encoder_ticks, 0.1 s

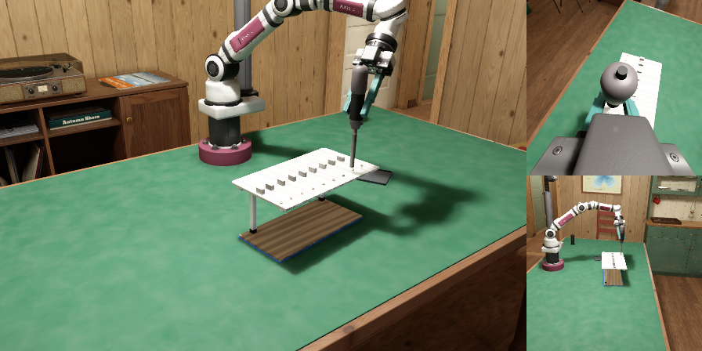R joints -19 45 54 -72 99 64, 544 14 284, 23 -62 -75, -94 -34 0, 29. Camera 1231 -710 570, -75 52 -41, 57 82 0
1836,2562,2658,1227,3172,2781,29

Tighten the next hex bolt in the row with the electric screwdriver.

1830,2566,2654,1226,3176,2785,0
